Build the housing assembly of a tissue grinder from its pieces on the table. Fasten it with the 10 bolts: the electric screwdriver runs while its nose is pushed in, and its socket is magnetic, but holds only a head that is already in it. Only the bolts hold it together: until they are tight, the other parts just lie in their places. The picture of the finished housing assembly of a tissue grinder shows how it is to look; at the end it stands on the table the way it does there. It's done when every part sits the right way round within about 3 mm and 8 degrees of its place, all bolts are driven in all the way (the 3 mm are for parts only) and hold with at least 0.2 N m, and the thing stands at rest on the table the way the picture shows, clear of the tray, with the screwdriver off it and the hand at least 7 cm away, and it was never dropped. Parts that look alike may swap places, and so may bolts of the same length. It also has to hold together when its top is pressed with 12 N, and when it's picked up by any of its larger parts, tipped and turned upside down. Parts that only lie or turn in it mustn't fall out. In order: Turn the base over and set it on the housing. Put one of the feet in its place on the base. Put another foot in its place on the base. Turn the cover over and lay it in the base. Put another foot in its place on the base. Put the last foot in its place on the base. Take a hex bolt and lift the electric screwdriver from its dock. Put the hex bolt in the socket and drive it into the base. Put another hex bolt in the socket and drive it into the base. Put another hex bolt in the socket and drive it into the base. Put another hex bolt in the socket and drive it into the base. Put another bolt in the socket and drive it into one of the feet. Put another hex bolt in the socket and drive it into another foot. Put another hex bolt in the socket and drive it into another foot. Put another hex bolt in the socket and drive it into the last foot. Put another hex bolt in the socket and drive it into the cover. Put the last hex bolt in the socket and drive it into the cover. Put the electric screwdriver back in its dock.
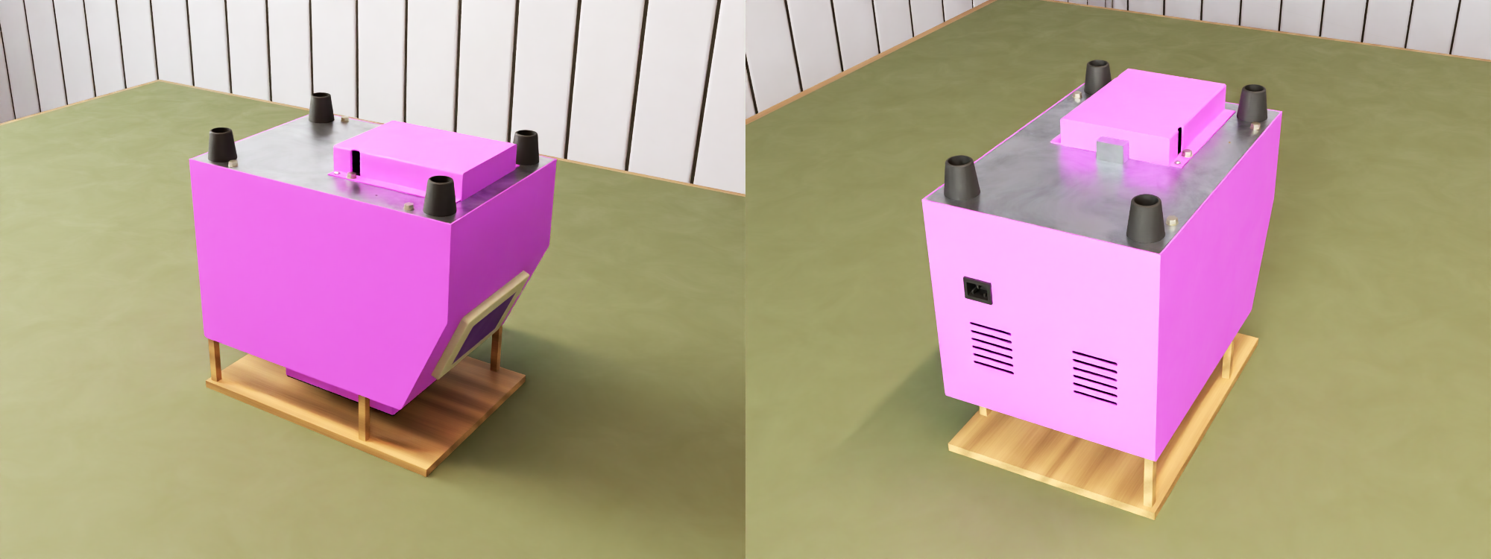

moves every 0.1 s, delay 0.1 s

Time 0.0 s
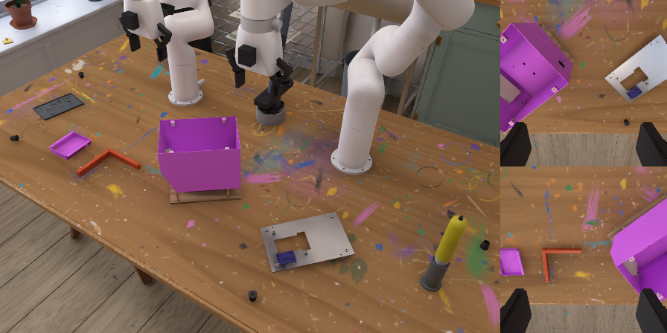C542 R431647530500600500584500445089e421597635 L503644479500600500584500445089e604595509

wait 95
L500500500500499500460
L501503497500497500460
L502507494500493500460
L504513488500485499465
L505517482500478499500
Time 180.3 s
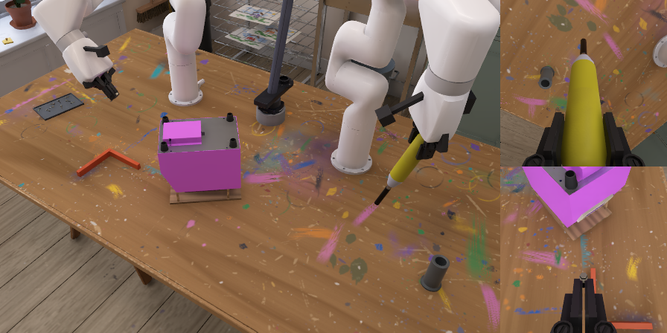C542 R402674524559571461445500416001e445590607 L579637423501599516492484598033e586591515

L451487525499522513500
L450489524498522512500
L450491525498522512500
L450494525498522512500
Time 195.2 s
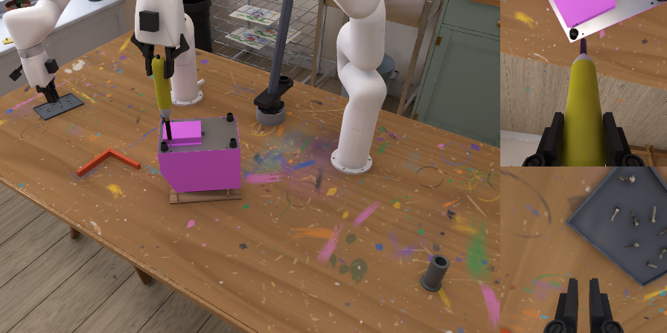C542 R332713578514599494512505599010e411596605 L449627474492597476595500469033e554594513

R484517511503513501500
R489511507502506501500
R495506504501502501500
R498502501
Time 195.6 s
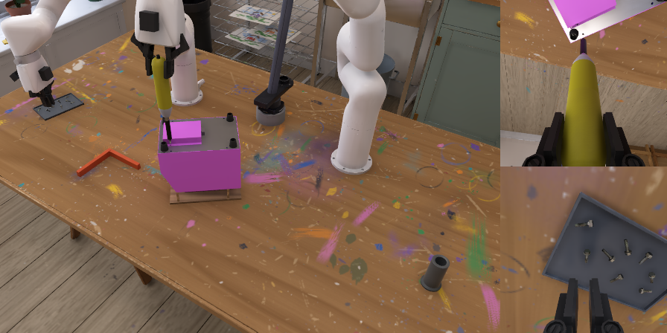C542 R325720583511599496533500595010e404600605 L449627474492597476595500469033e554594513

hold
hold
hold
hold
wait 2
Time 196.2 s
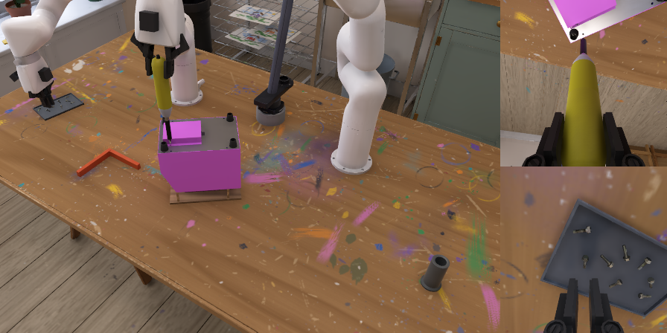C542 R324721583510599496533500595010e403600604 L449627474492597476595500469033e554594513

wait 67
R500502500500501500500 L500500500
R500504500 L499503499
R500508500500502500500 L499507499
R499510500 L499511499
R500512500500502500500 L500512500
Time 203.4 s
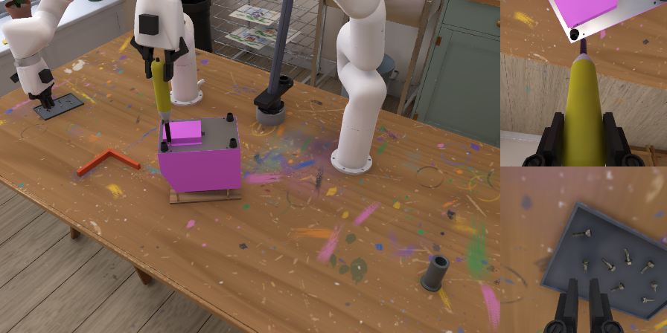C542 R324723583510599496535500594010e402601604 L448630474492597476595500469033e554594513

R500511500 L500510501
R500508500500501501500 L500507501
R500506500 L500505500
R500504500 L501504499
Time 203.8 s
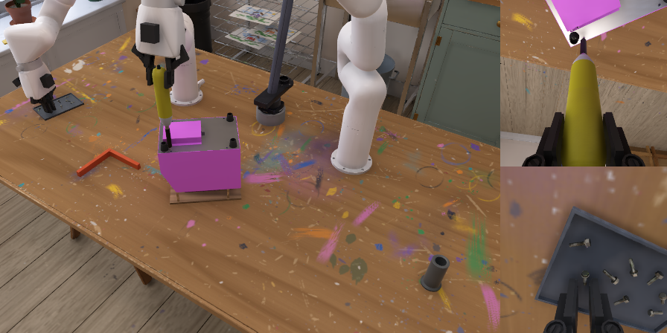C542 R324727583510599496536500593010e400602604 L448634474492597476595500469033e555594513

R500502500500500500490 L501503499
hold
R501499500 L500504500
R501502500
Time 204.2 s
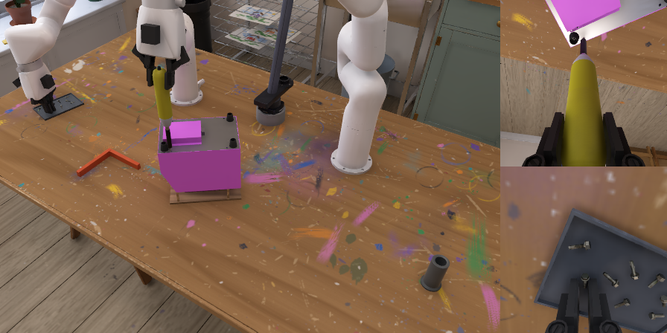C542 R324727583509599496536500593003e400602604 L448634474492597476595500469033e556594513

hold
R500502500
hold
hold
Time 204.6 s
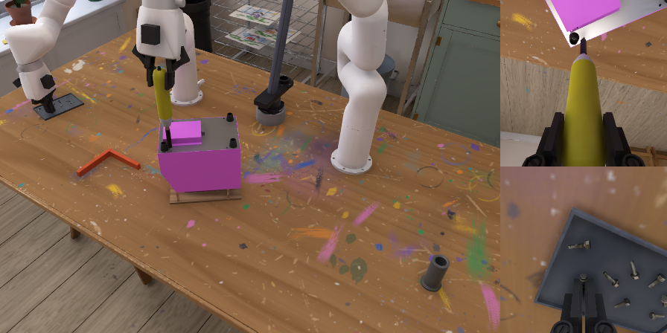C542 R324727583509599496536500593001e400602604 L448634474492597476595500469033e556594513

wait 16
R500500500 L500503500
R500499500 L500502500
R500495500 L500501500
R499491500 L500499500
R500485499499498500500 L501498500
R503482499499494499500
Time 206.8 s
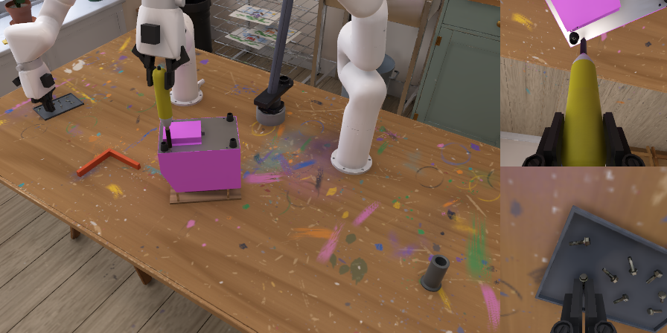C542 R324725583509599496536500593001e402601604 L448634474492597476595500469033e555594513

R506477496497489499500
R510476492496483497500 L500499500
R516474487493476497500 L500500501
R521472482491470496500 L500502501
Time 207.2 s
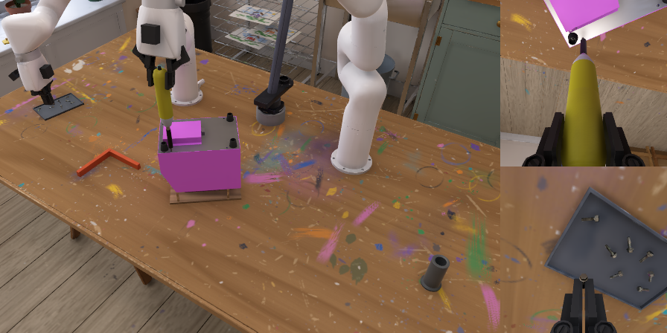C542 R327716581513599493517504598001e408598605 L449634474492597476595500469033e555594513

R525472481490467496500 L500503500
R529473477489465496500 L500504500
R532475475487464497500
R533478475486465498500
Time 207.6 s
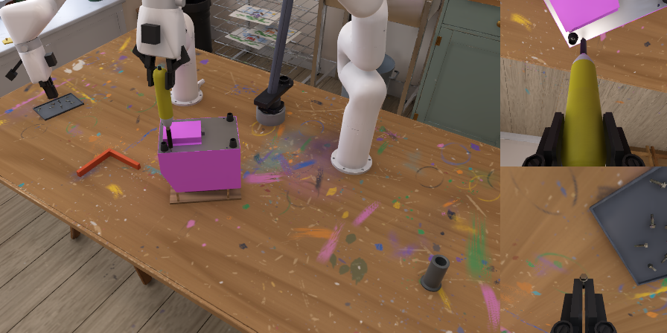C542 R336705573520597488477517596001e415595605 L449634474492597476595500469033e556594513

R533480476485465498500
R533481476485466499500
R534483475484466499500
R534484473483466500500
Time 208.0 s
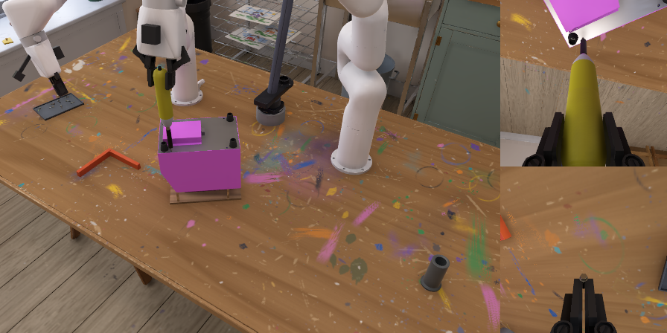C542 R350697564530594481435535568001e423592605 L449634474492597476595500469033e556594513

R535486474482466500500
R534485475481468501500
R534485475481469502500
R534485475480469503500
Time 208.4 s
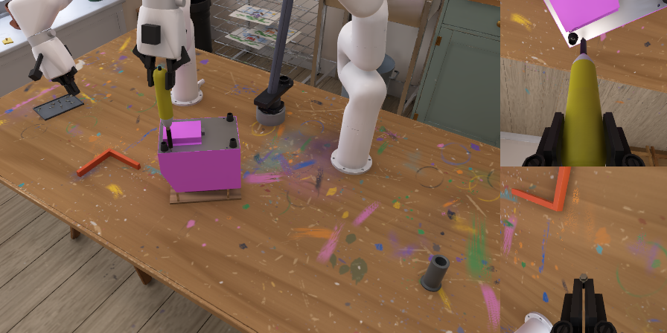C542 R364690553539588474413545519001e430591604 L449634474492597476595500469033e556594513

R535485473479469503500
R534485474478470504500
R535485473477470504500
R534486474477471505500
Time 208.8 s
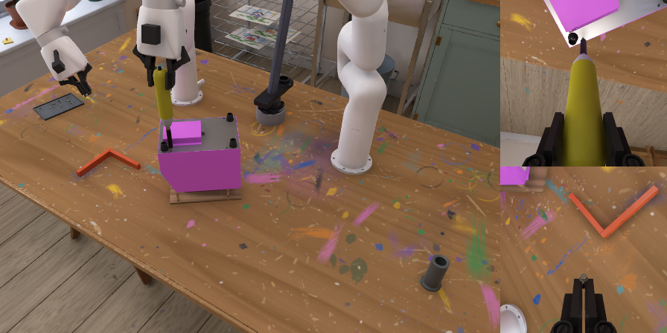C542 R378684542548582468413538467001e437590604 L449634474492597476595500469033e556594513

R535486473477473505500e514500498
R534487474479476505500
R529488477482481504500
R527490481486485503500
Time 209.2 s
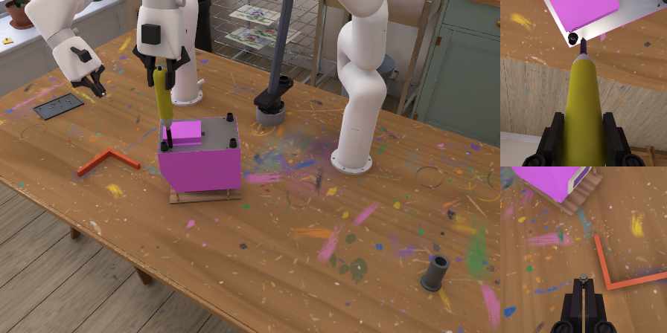C542 R394677530556574463435511425001e445590604 L449634474492597476595500469033e556594513

R518493487491491502500
R513495491495495501500
R507498495498498500500
hold
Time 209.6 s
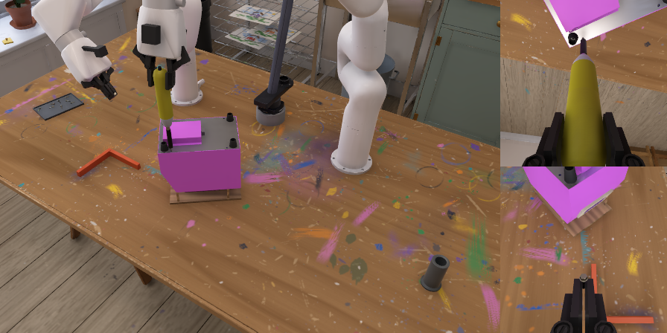C542 R401674525559571461444501417001e447591605 L449634474492597476595500469033e556594513

hold
hold
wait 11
L500502500
L499500500
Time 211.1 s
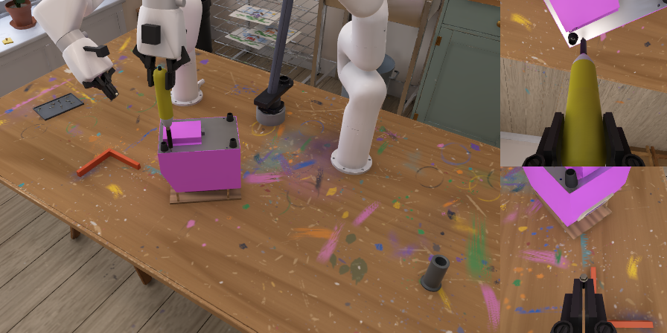C542 R402674524559571461445500417001e447591605 L449634474492597476595500469033e556594513

L499498500
hold
L500495500
hold
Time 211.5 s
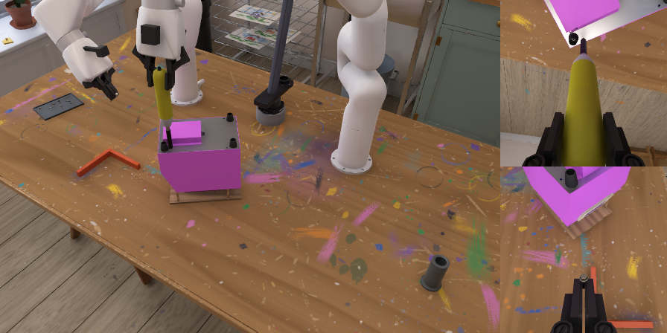C542 R402674524559571461445500417001e447591605 L448634474492597476595500469033e555594513

L500499499
L500502499
L500503500
L500503500
